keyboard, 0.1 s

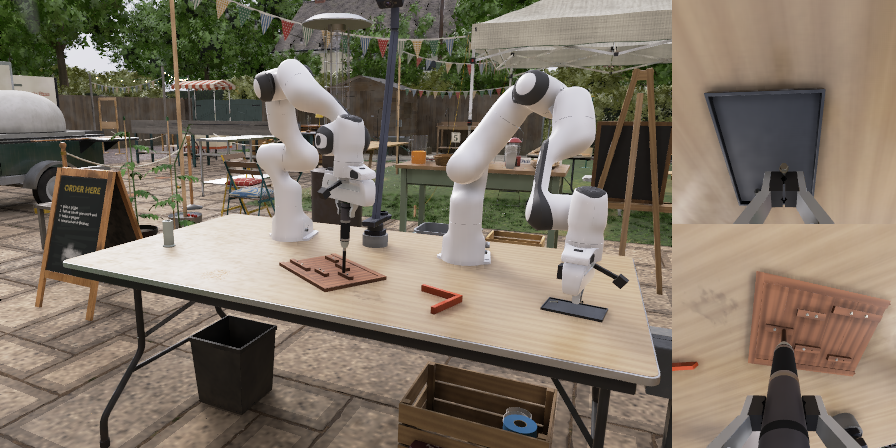R 31 295 1523, -4 100 3, -67 -5 74, 30. L 628 470 1257, -2 100 1, -61 0 -79, 2. Camera 511, 0 21 98, 100 0 0

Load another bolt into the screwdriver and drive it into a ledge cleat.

R> d9 f2 s11 i3 j3 x30 L> a17 r5 w6 i2 q6 j2 x2
